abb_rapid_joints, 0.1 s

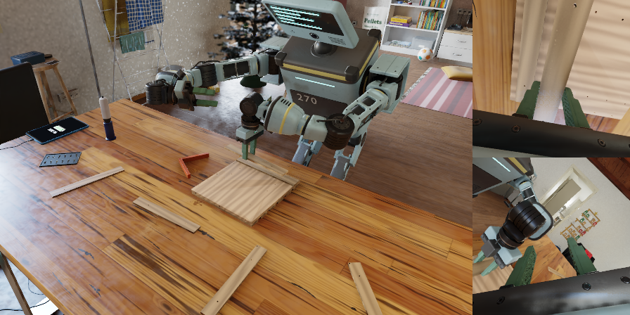R joints 116 33 -77 47 -9 102 -144, 584 -182 342, -42 91 0, 46 21 86, 50. L joints 105 -3 -75 79 -108 100 -14, 484 -93 103, 1 -2 -100, 100 -4 1, 35. Torso joints 364. Base. Camera 1456 575 818, -68 -51 -53, -60 80 1
T_ROB_R: MoveAbsJ [115.5,33.2,-76.6,47.0,-9.0,101.9,-144.4], vmax, fine, tool0;
T_ROB_R: g_MoveTo 50.5;
T_ROB_L: MoveAbsJ [105.2,-3.5,-75.4,78.8,-108.4,100.2,-14.1], vmax, fine, tool0;
T_ROB_L: g_MoveTo 35.5;
Set_torso [364.4];
Set_base [0.0,0.0,0.0];

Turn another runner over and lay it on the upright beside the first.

T_ROB_R: MoveAbsJ [115.5,33.2,-76.6,47.1,-9.0,101.8,-144.3], vmax, fine, tool0;
T_ROB_L: MoveAbsJ [105.3,-4.8,-76.2,76.6,-108.1,101.3,-13.6], vmax, fine, tool0;
T_ROB_L: g_MoveTo 0.3;
